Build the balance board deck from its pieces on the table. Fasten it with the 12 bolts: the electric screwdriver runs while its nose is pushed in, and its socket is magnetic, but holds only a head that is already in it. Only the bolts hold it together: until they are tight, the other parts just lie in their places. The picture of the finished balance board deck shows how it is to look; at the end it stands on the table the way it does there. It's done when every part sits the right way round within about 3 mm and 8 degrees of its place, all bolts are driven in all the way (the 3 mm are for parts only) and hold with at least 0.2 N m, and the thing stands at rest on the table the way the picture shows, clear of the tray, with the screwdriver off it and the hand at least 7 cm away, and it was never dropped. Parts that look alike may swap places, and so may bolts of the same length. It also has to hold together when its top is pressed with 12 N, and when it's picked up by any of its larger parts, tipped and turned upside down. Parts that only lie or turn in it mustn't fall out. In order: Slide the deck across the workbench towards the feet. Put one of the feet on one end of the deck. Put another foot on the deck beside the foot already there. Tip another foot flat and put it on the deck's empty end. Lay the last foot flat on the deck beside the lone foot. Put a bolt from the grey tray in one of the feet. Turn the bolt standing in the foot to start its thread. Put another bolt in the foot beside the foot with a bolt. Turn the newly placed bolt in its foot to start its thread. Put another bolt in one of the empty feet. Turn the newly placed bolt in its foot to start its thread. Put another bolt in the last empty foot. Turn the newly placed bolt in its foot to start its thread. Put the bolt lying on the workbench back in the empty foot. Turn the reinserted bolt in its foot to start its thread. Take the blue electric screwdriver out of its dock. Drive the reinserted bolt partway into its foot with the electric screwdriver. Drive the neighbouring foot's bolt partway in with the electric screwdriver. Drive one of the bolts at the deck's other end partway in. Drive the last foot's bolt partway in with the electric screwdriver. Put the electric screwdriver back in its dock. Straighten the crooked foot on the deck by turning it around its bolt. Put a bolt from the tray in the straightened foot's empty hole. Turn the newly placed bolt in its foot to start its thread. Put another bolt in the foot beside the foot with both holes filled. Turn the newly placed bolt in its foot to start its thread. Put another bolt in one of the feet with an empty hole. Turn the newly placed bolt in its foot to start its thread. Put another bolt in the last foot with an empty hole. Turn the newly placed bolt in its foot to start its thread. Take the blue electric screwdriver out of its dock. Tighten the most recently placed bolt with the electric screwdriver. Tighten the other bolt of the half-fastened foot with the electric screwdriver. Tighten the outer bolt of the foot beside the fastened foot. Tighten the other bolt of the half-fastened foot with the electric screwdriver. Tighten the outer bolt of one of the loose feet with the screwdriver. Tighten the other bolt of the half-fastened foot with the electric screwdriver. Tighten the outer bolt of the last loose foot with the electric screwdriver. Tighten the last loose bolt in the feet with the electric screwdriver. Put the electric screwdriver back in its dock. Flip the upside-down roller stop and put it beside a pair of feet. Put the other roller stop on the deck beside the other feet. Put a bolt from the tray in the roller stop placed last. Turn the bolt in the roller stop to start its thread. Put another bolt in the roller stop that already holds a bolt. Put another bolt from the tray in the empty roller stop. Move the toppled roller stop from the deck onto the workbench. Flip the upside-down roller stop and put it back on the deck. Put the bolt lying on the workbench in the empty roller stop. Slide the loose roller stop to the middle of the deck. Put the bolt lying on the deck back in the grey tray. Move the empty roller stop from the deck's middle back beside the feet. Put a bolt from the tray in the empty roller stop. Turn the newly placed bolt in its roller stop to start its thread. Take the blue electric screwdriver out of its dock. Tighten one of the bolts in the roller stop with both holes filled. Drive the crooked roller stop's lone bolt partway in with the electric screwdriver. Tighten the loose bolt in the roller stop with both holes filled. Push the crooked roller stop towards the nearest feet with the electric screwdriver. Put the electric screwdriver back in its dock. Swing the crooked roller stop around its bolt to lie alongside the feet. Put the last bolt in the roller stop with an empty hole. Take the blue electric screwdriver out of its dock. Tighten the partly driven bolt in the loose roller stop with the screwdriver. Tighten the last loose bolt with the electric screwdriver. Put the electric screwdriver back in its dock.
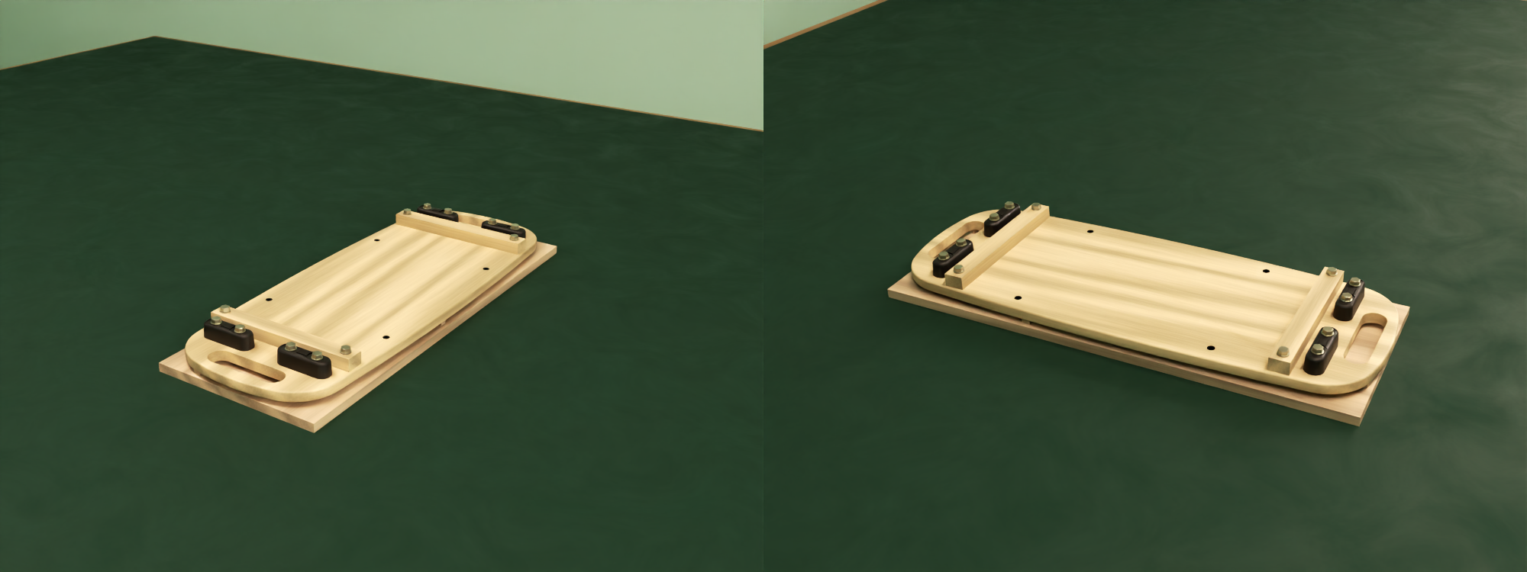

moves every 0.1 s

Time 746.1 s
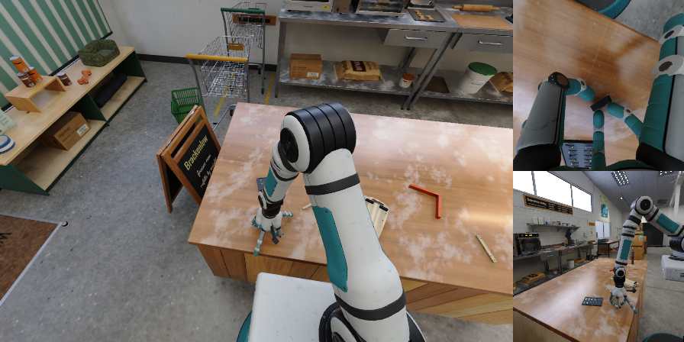C551 R512720350500600501427499568028t500478633i612464629m513518633r487518633l388463629e525561319

R504497496
hold
hold
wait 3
R501496499
R501488500
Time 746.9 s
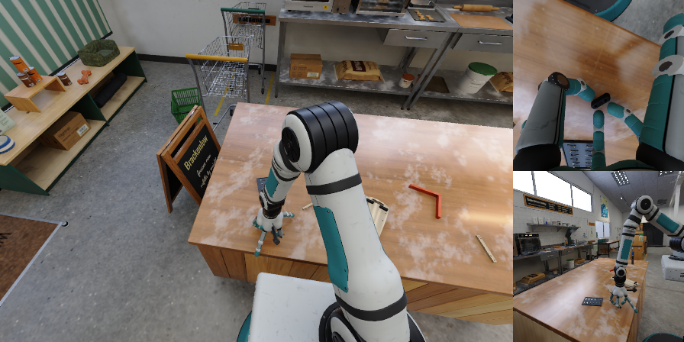C551 R513720349500600501427500568028t500478633i612464629m513518633r487518633l388463629e525560318

R501482503
R503481508
R504483510
R503487509
R501492505
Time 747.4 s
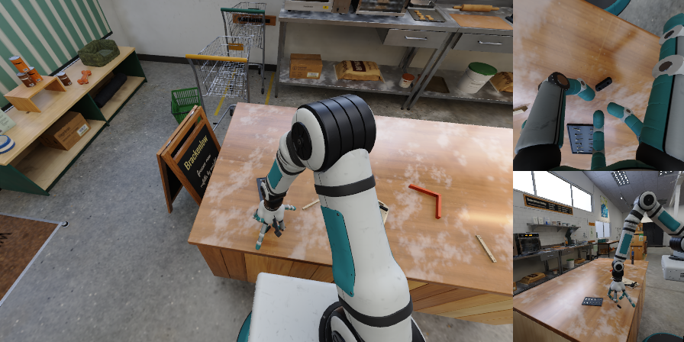C551 R514711353500600501427499568028t500478633i612464629m513518633r487518633l388463629e529555315

hold
hold
R501499499
hold
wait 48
R499504498500499500500
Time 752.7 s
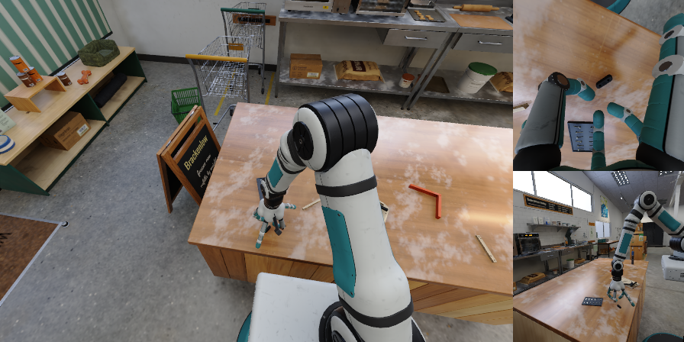C551 R514711354500600501426499568028t500478633i612464629m513518633r487518633l388463629e529555314

R496514494499498500500
R495521491
R495521492500499500500
R497517495
R499514497
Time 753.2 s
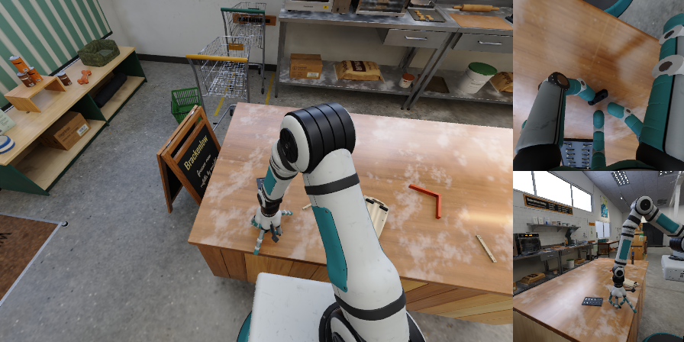C551 R512720351500600500425500566028t500478633i612464629m513518633r487518633l388463629e525561319

R500509498
R501504499
hold
R501499499
hold
Rt500503500m498497500r502497500
Rt500505500m497496500r503496500
